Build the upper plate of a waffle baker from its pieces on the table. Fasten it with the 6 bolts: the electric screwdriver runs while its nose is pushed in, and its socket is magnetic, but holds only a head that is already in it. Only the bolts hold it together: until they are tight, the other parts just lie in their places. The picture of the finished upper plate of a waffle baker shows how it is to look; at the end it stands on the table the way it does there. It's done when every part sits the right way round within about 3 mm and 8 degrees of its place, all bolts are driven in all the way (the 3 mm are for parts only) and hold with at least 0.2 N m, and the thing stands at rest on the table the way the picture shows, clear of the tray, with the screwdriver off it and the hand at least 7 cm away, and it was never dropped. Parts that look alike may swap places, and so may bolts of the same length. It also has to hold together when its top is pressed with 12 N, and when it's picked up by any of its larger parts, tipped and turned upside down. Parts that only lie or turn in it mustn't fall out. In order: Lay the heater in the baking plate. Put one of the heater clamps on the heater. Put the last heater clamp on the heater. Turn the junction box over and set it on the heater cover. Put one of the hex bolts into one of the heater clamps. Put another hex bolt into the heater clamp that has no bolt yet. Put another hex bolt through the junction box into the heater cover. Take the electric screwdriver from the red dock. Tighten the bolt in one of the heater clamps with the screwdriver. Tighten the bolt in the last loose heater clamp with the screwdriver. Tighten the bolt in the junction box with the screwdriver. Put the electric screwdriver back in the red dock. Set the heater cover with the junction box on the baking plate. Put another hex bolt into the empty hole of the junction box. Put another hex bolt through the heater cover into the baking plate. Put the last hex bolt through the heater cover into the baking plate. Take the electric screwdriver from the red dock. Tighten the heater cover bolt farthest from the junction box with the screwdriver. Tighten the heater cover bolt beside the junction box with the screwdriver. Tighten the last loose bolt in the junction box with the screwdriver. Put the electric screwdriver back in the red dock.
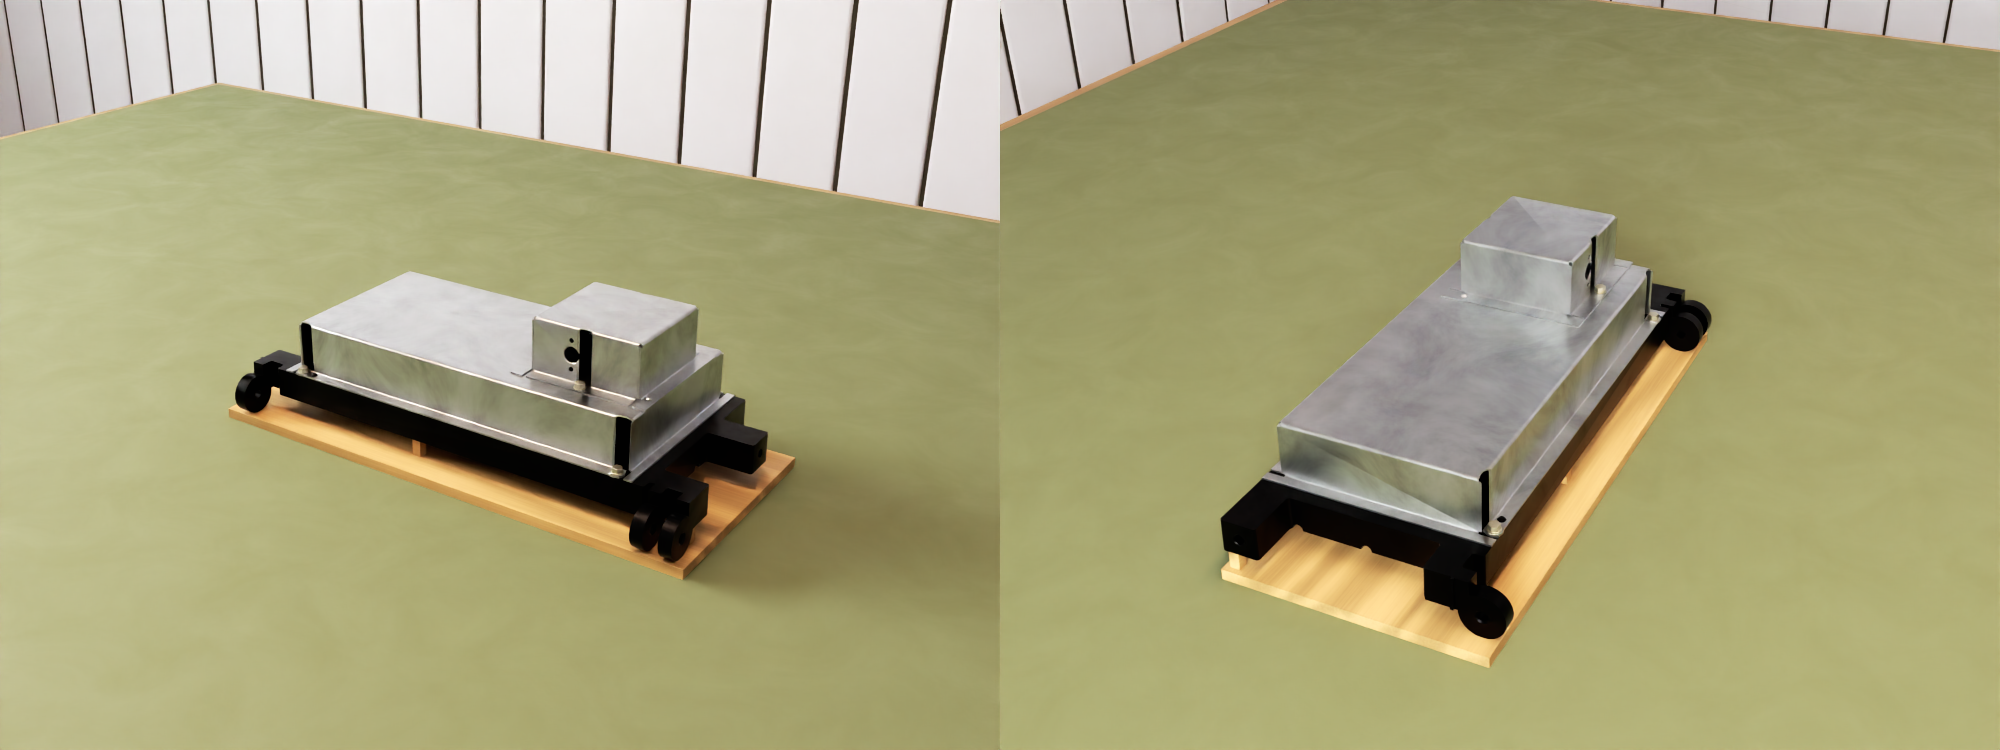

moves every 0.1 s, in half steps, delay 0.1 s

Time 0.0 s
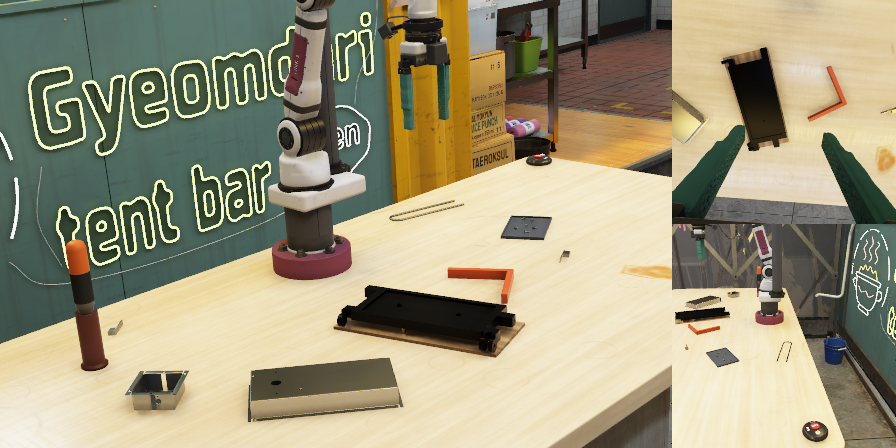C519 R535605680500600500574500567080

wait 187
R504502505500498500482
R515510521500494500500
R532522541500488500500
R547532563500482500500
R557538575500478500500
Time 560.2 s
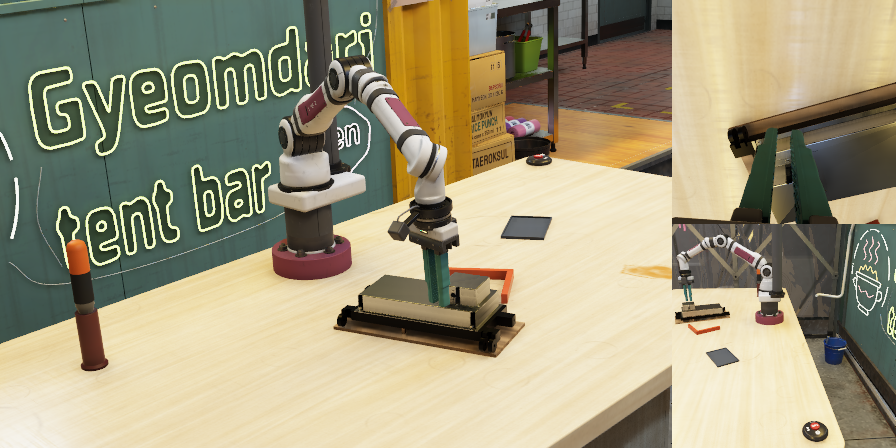C519 R528671632504600506448497585013

R386488516498570510540
R386486513498570510540
R386488513498570510540
R389490516496572508528
R390488518495572509500
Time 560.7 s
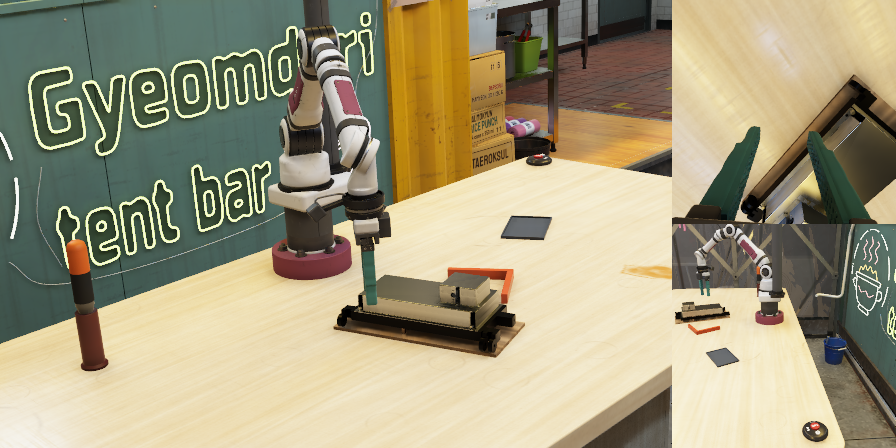C519 R499667636500600501509499600062

R389488516495570509500
R391488515494570508500
R391488515492570506500
R389488516494570505500
R387488518493570504500
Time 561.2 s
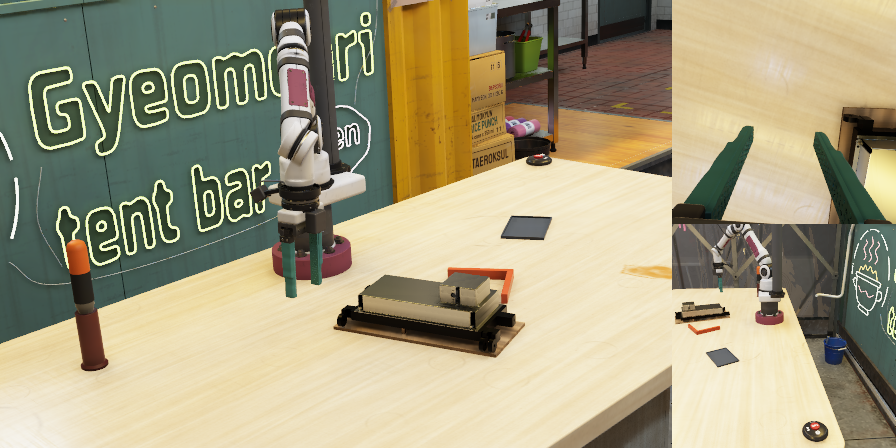C519 R471664640495600496566506575062

R389488516491572505500
R389488513490572503500
R389488513490570503500
R387488518490570503500
R390486518488570502500
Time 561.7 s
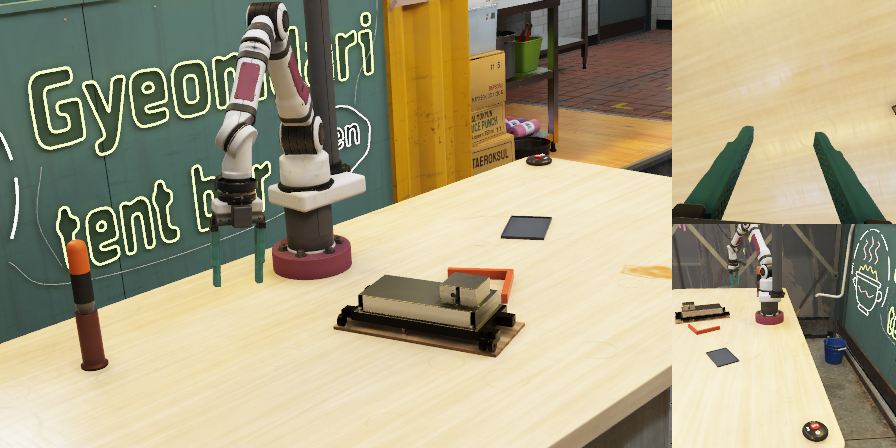C519 R442661644490599492597511520062

R393486515487570500500
R392486514487570500500
R391488515486570499500
R389488516486568499500
R388488515483568498500
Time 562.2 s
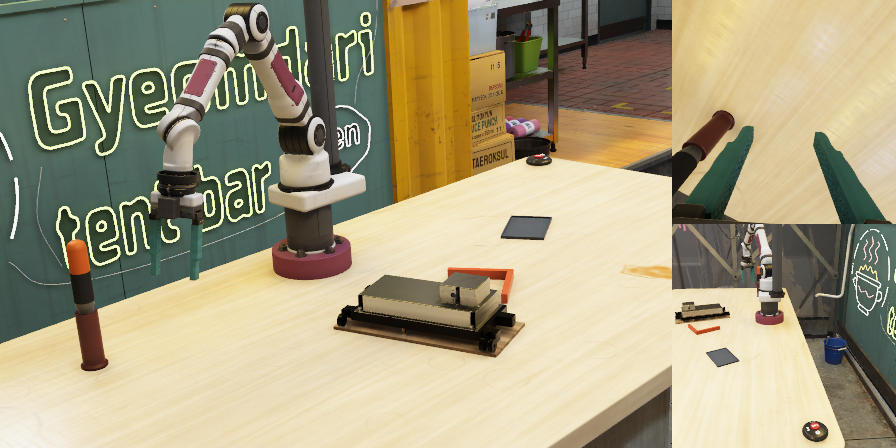C519 R414657648486598487591507458062

R394492510485564497500
R406498505487558497500
R428510497492538499500
R453518490
R471520487
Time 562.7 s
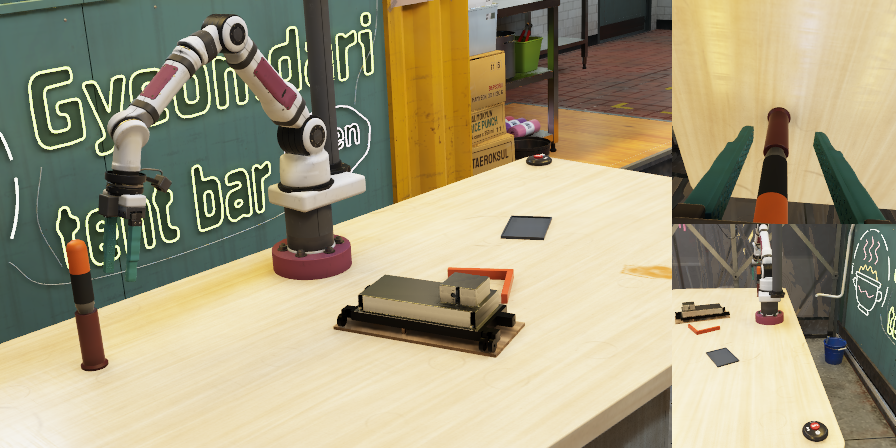C519 R393658649483597484567499426062

R484516490
R492510494
R495506497
hold
hold
